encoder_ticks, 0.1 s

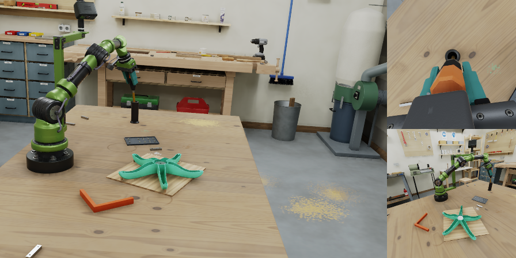R joints -57 50 42 49 -68 82 11, 207 604 225, 25 35 -91, 82 -57 1, 36. Camera 527 -1404 626, 1 95 -30, 100 2 7
1404,2617,2529,2602,1271,2976,2172,36

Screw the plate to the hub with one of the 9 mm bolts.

1417,2587,2537,2641,1284,2983,2180,28
